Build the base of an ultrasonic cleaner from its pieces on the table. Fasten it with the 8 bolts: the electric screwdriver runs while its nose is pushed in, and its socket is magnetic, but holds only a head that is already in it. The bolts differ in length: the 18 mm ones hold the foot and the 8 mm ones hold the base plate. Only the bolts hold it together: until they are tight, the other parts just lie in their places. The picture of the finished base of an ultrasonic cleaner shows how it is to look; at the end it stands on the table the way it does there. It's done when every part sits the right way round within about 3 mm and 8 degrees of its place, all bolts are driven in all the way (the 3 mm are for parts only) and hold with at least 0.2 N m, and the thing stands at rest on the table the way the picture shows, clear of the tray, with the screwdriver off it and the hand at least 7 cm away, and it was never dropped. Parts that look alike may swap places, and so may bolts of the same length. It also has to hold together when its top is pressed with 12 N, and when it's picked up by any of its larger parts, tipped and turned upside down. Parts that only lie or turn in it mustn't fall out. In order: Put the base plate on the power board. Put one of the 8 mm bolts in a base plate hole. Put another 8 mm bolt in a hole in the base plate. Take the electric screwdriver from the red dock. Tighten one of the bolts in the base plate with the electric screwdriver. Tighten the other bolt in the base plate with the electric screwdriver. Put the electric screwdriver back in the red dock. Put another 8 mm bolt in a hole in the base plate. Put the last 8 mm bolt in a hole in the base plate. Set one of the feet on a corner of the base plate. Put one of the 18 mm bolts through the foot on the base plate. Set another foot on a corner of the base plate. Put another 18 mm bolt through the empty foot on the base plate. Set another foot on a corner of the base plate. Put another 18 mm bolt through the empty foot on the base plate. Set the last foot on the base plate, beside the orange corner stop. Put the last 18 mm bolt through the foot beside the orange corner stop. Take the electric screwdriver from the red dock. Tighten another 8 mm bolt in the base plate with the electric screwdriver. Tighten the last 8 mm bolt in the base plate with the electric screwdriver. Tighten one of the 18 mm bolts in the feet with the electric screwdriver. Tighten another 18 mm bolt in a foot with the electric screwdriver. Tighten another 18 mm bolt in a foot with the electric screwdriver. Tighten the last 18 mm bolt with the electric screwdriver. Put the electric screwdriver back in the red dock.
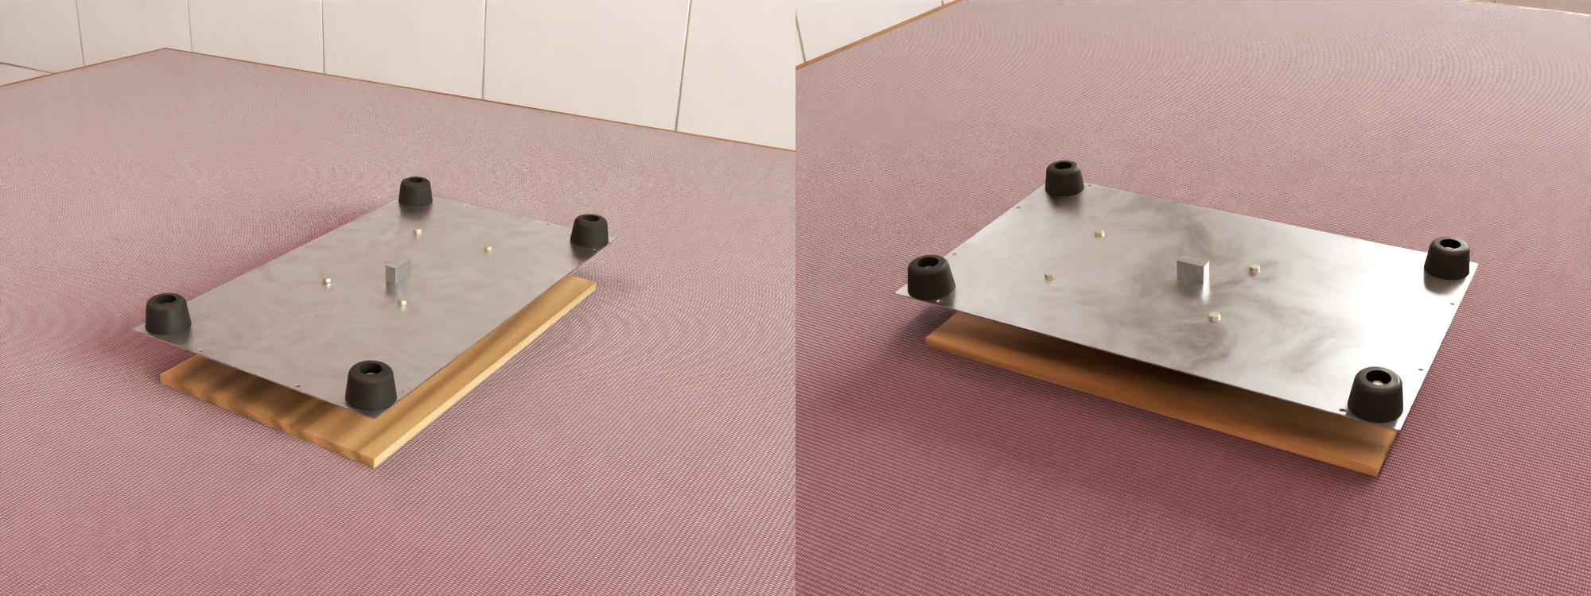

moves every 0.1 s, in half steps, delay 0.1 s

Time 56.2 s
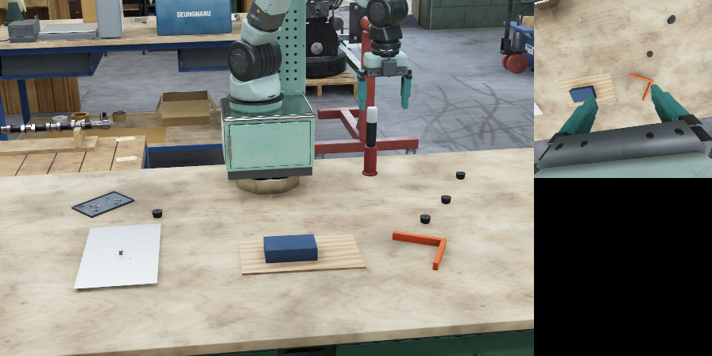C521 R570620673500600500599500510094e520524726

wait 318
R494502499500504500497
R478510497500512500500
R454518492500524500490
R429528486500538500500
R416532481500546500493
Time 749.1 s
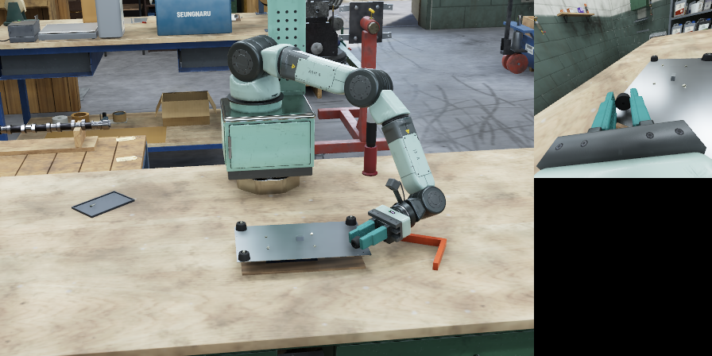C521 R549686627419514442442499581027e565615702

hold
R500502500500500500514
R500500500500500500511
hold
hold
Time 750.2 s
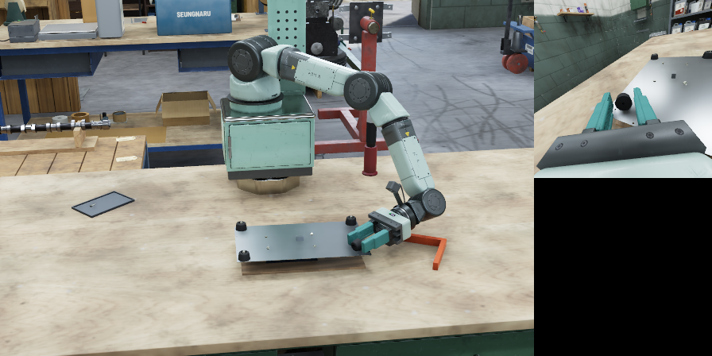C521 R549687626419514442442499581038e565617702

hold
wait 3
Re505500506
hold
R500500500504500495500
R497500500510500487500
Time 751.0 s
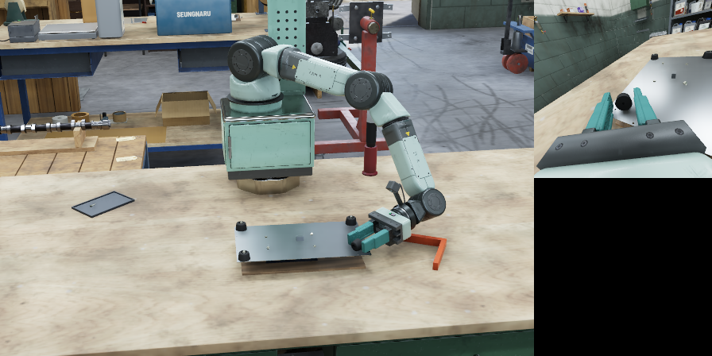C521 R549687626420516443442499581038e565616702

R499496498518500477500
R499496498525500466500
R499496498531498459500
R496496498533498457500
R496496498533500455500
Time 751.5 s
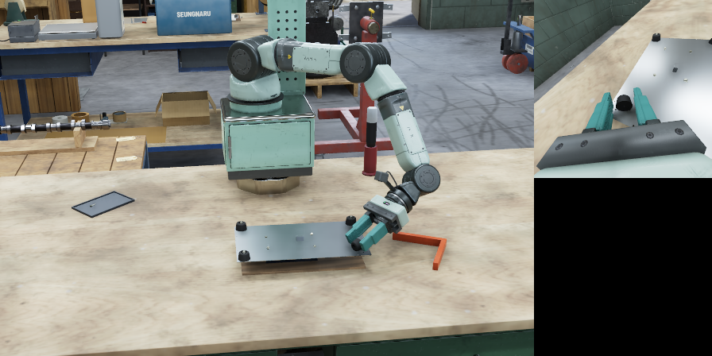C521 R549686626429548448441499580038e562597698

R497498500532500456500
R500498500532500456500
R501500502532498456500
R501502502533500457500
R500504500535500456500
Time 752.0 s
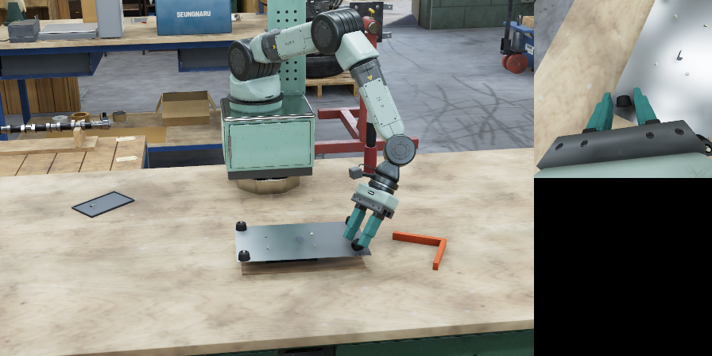C521 R549686626461588471440500580038e538573684

R499506498533500455500
R498508497533500455500
R499508498535500456500
R502508499533500457500
R499508498531500459500
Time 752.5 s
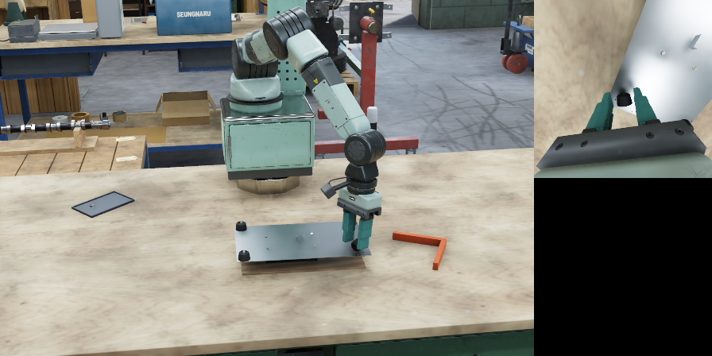C521 R549687626497600498439500580038e513573674

R500508500528500464500
R501506502521500474500
R501506502512500483500
R500504503507500490500
hold
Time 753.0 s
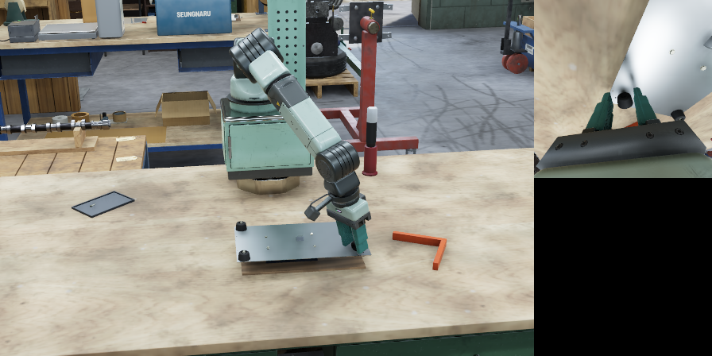C521 R549689626522596516439500580038e494585667

R500500500
hold
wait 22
R500502500502502499500
R500506500502504499500
R498508501500504500500
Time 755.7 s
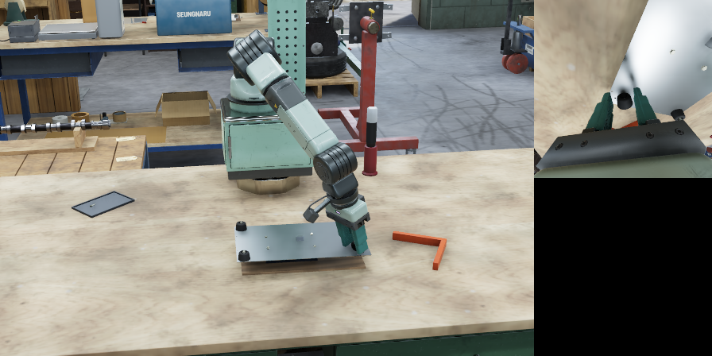C521 R549689626524596517440500580038e493586667

R500506503500502500496
R500504500500502500500
hold
R500500500500500500496
hold
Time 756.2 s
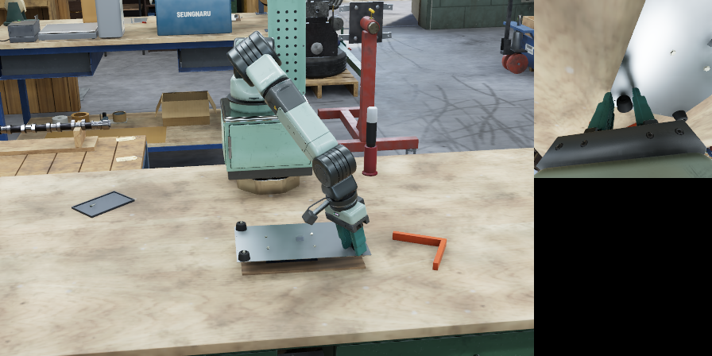C521 R549690626524596517442500581030e493586667

R500500500500500500496
R500500500
R500500500500500500496
hold
R500500500500500500496
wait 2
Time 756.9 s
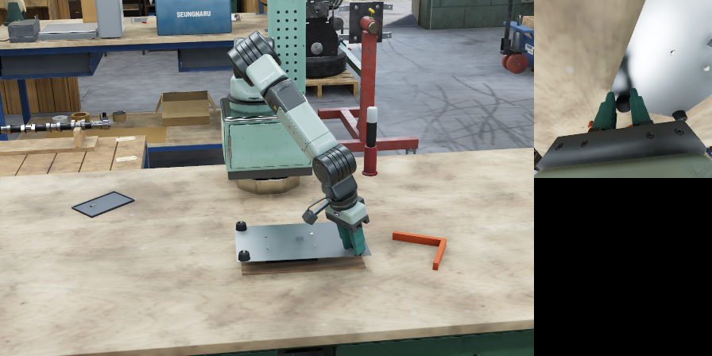C521 R549690626524596517442500581026e493586667

hold
hold
hold
hold
hold
R500498500498500504500
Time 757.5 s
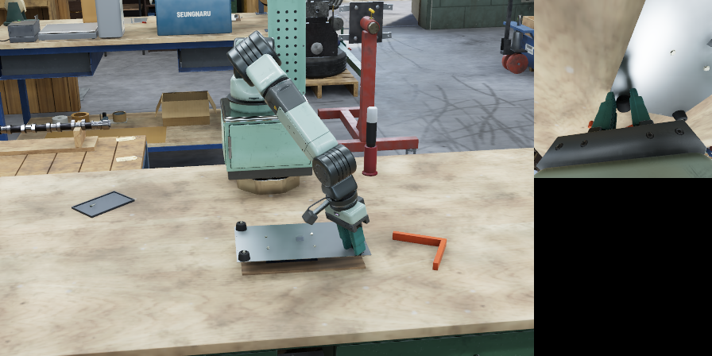C521 R549690626524596517442500581026e493586667

R502494499491500512500
R500490497484500522500
R499486498477500532500
R500486497471500542500
R501490494468500544500
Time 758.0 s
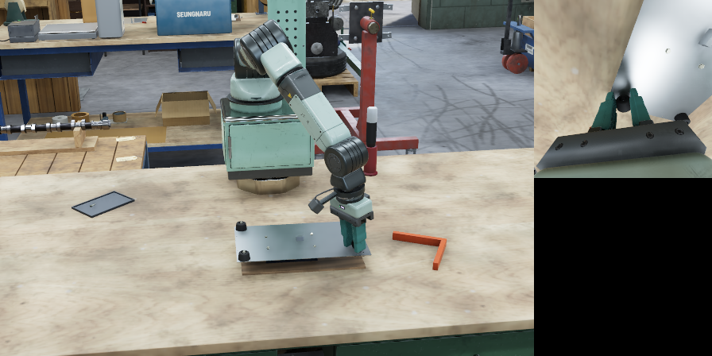C521 R549688626505600503442500581026e509576672

R501490494468500544500
R502492496468500544500
R502492496468500547500
R502494496468500547500
R503494498467500545500
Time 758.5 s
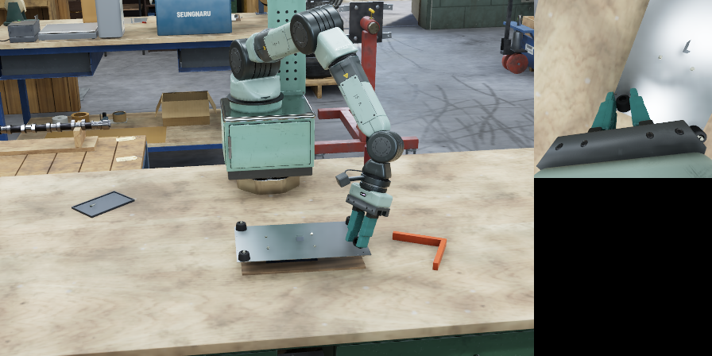C521 R549686625464590475442499581026e538575684

R503494498467500545500
R505496496467500545500
R508500497468500547500
R509502498468498547500
R508504501467498545500
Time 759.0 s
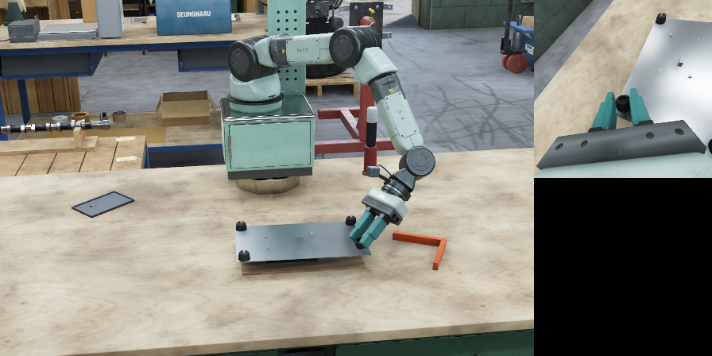C521 R551685624432556452442499582026e560594696

R507504500470500540500
R507506500475500536500
R504504499480500527500
R503504500484500519500
R502502499491500512500
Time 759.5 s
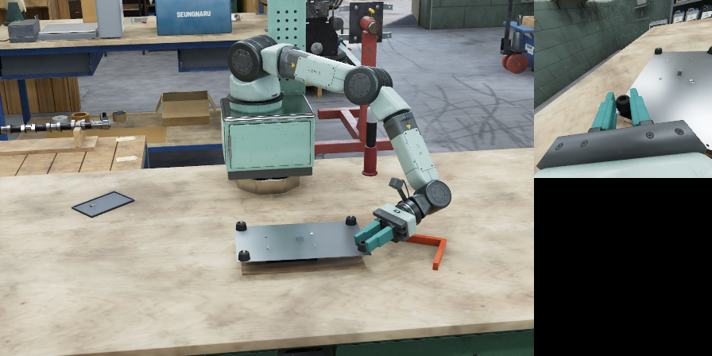C521 R552686623420521443442499581026e565615701

hold
hold
hold
R500500500
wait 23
R497504500
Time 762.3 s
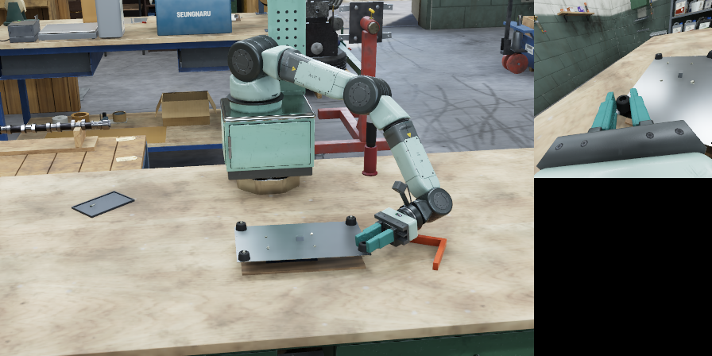C521 R553686623419515443442500581026e564620702

R497506500
R499506498500500497500
hold
R500500500500500500500
hold
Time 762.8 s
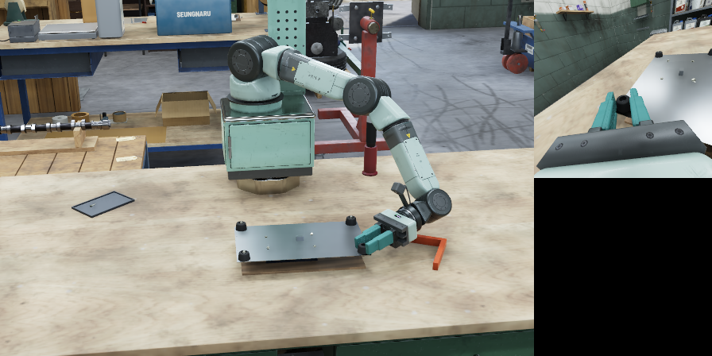C521 R552687623420516443442500581026e564620702

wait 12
R500502500
hold
R500502500
R500502500
hold
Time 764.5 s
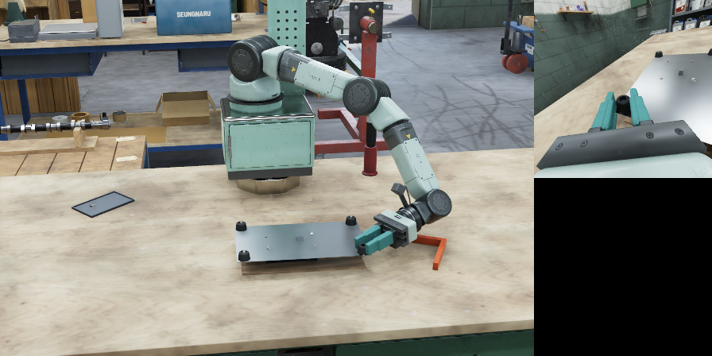C521 R552688623420515443442500581026e564621702

R500502500
hold
R500502500
hold
hold
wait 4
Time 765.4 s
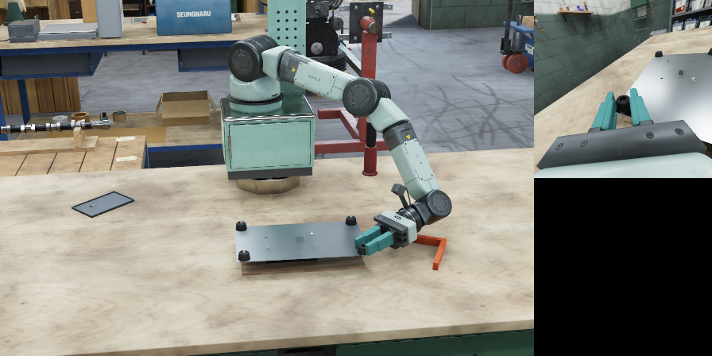C521 R552688623419515443442500581026e564621702

Re507504510
hold
hold
hold
hold
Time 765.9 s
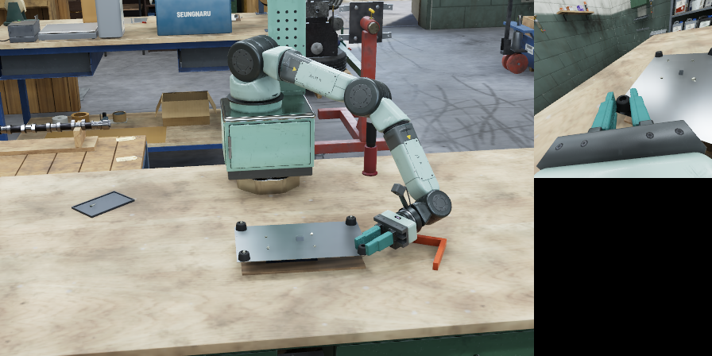C521 R552688623420515443442500581026e565622703

hold
hold
hold
hold
hold
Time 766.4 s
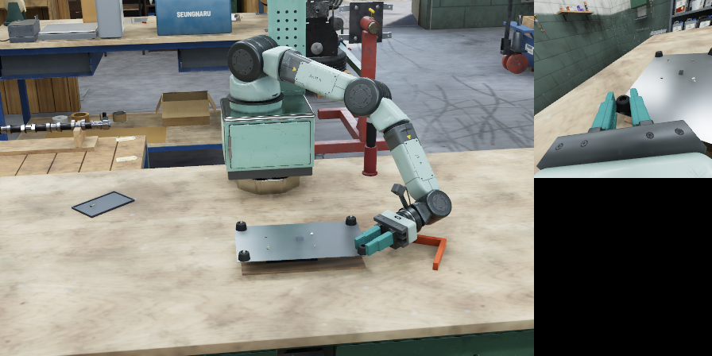C521 R552688623420515443442500581026e565622703

hold
hold
hold
hold
hold
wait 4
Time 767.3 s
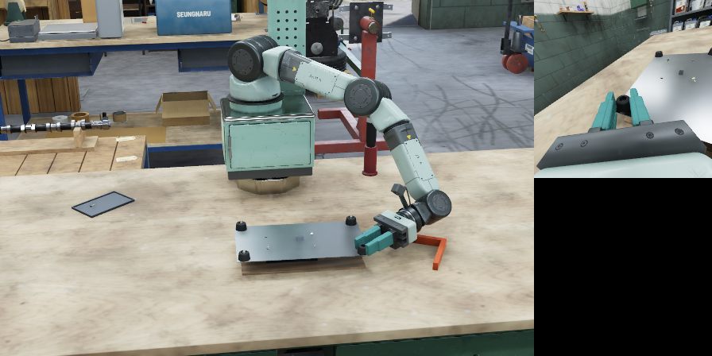C521 R552688623420515443442500581026e565622703

hold
hold
hold
hold
hold
R500500500500500500516
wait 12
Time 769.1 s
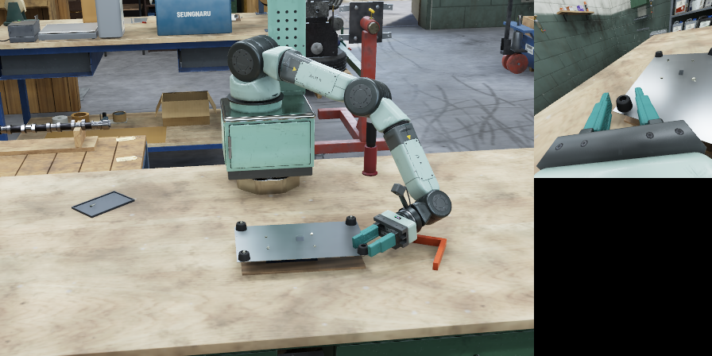C521 R552688623420515443442500581042e565622703

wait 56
R500488500
R500470500
R500446500
R498426504
R498420504
R498430501
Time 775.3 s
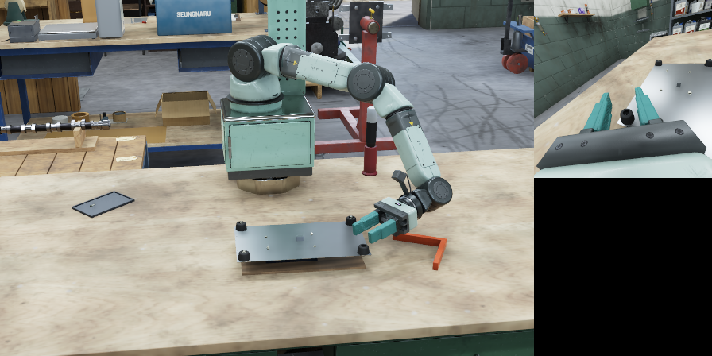C521 R552675624420515442442500581042e568606705

R500446500
R503464500
R501484502
R500494500
hold
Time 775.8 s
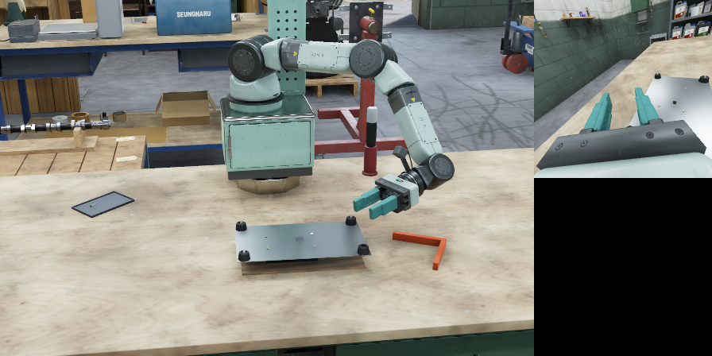C521 R552664624420515443442500581042e568598706

hold
hold
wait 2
R494500499499502498500
R479502496498506494500
R461504492494512489500
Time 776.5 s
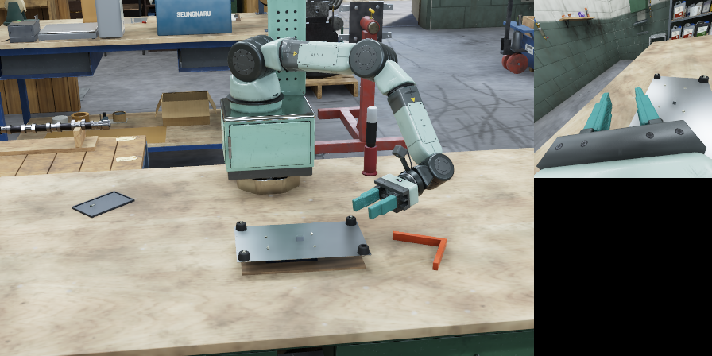C521 R551664624419516443443501582042e568598706

R443506488492520486500
R425508487488526481500
R409510489485532476500
R393512491480538473500
R381512495476544471500
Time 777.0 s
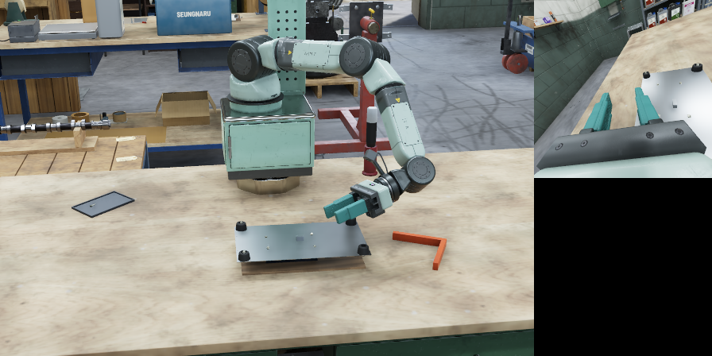C521 R531667621411525462466519592042e561595698

R371514502471552472500
R362516509466558471500
R350516518460566470500
R350516528457572473500
R346516538454578475500
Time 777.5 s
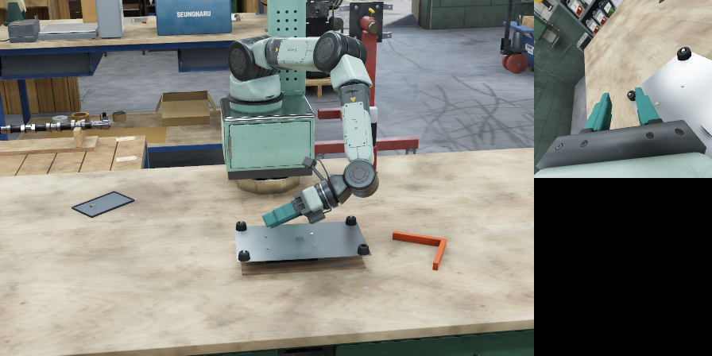C521 R494671623410544500526551582042e544589683

R353518548449582479500
R357516556445590484500e385466461
R355514564444598489500
R365512570444602495500e372464476
R376510571444604499500
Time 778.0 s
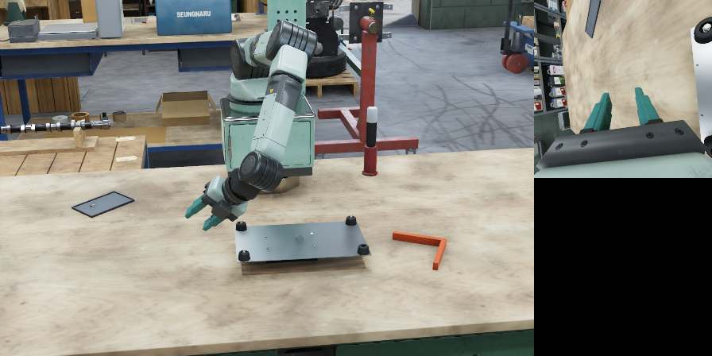C521 R450675640441570541573567491042e508578670

R379506576448610504500e373464501
R385504577452612509500
R389502579454612512500e378466522
R395500580456612515500
R402496579460612517500e390466540
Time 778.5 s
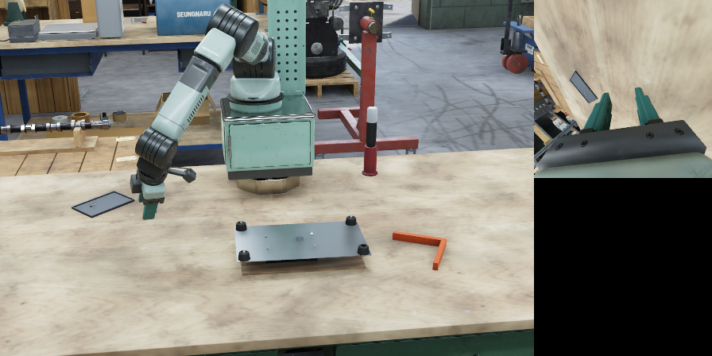C521 R419676661483588545507546412042e474569674

R403492581465612517500
R407490583469610516500e403468554
R415490579473604518500e415470557
R419488581476602518500
R427488580479594516500e435476557
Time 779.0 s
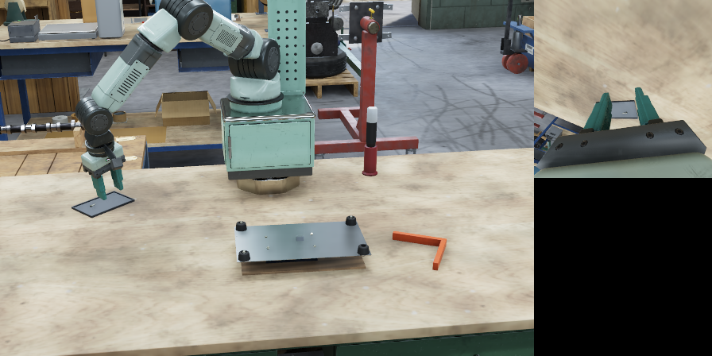C521 R394674683504597523419516444042e449561688

R430486580482588513500
R438486577484580512500e449480556
R449486569486570511500
R457488565487564510500
R463490558490554507500e473486540
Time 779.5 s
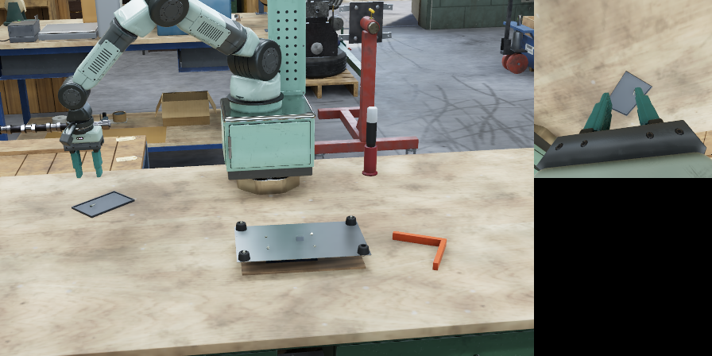C521 R378670704503600505401503513042e437556702

R471490547492542506500
R480492533495530504500
R485496524497520502500
R494498512498510501500
hold
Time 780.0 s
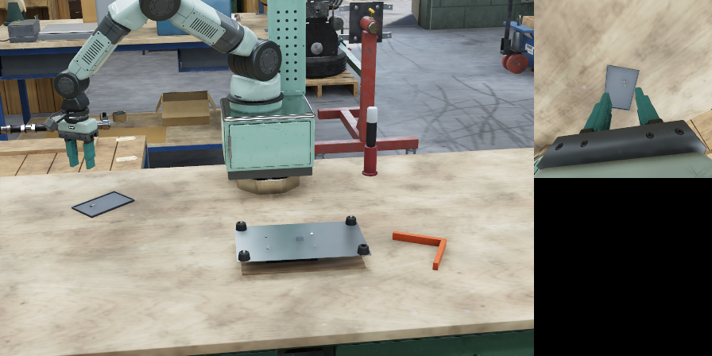C521 R373669713501600500408501538042e433555708

R500500500
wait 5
R500508500500500500495
R500528500
R500552500500500500488
R500578503
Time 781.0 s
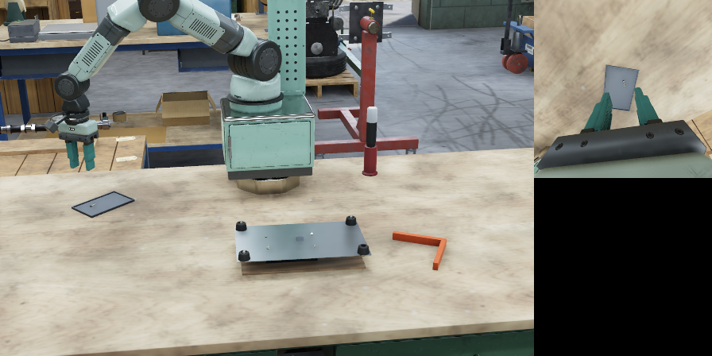C521 R373671713501600500408501538037e432556708

R501586504
R501580502
R502564499500500503500
R503544498
R500526497
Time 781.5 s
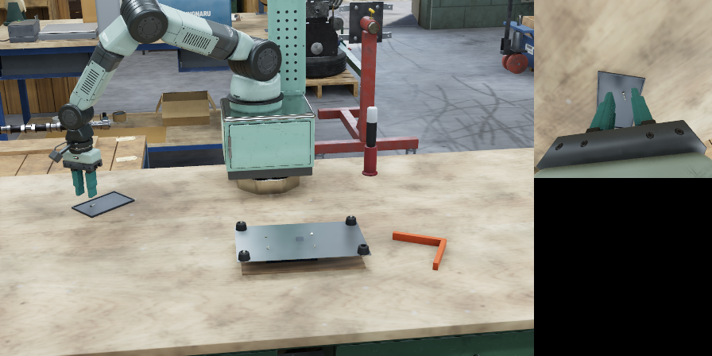C521 R373693713500600500408500539030e423570707

hold
R500502500
hold
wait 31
R500502500500500500480
R500510500
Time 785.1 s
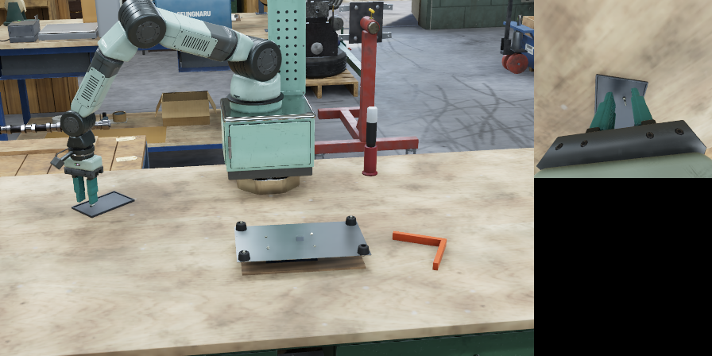C521 R373695713500600500408500539030e423571707

R500518500
R500516500
R499510498
hold
hold
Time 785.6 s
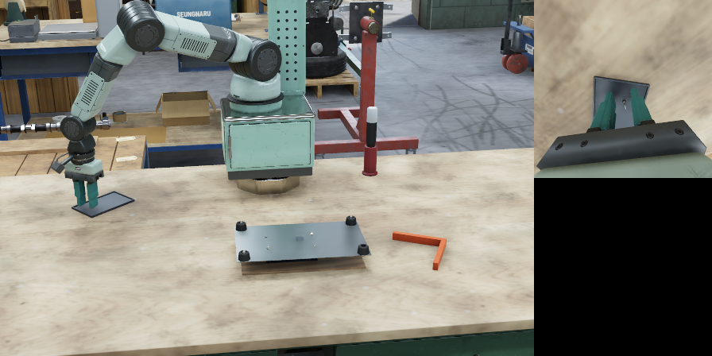C521 R373698713500600500408500538022e422574706

hold
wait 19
R500502500
R500504500
R500508500
R500510500
